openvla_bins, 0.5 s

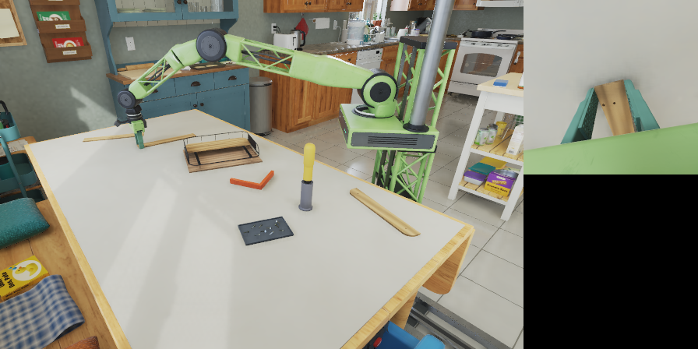R -595 -138 1555, 0 88 48, -54 -40 74, 44. Base. Camera 600, -1 -89 -47

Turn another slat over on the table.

129 105 117 119 121 142 83 128 128 128
